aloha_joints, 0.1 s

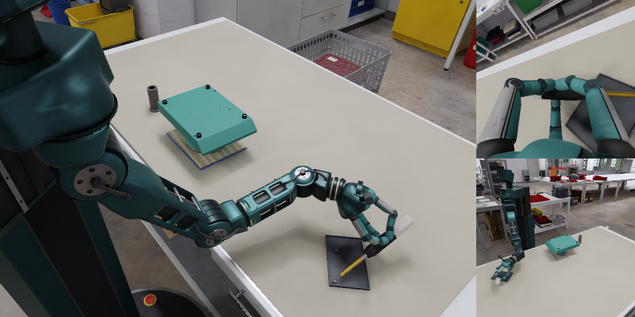R joints -48 29 72 -86 -50 -130, 615 284 85, 79 -35 -51, -61 -35 -71, 15, tips 0 -8 143, 6 3 144, -28 16 153. Torso joints 546. Base. Camera 450 -329 813, -25 70 -67, 94 33 1
[-0.830, 0.504, 1.253, -1.503, -0.873, -2.264, 0.10, 0.000, -0.008, 0.143, 0.006, 0.003, 0.144, -0.028, 0.016, 0.153, 0.546, 0.000, 0.000, 0.000]

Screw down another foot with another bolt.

[-0.831, 0.496, 1.268, -1.496, -0.874, -2.274, 0.00, 0.000, -0.004, 0.141, -0.007, -0.003, 0.134, 0.010, -0.005, 0.129, 0.546, 0.000, 0.000, 0.000]
